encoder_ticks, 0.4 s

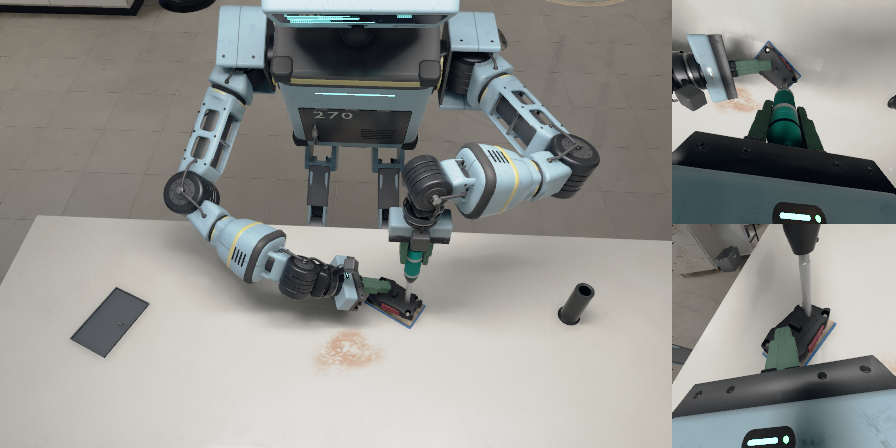R joints 86 22 -77 84 -63 49 -70, 468 80 49, -23 86 -45, 97 26 0, 0. L joints 116 32 -75 104 89 -103 71, 493 130 200, 2 1 -100, 0 100 1, 32. Torso joints 377. Base. Camera 1127 16 1073, -63 -4 -78, -6 100 0
3027,2299,1168,3006,1329,2603,1252,0,3364,2412,1190,3230,3062,874,2859,32,377,0,0,2048

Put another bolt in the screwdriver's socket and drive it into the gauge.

3028,2296,1161,3000,1323,2604,1254,0,3357,2413,1187,3228,3057,880,2855,0,377,0,0,2048
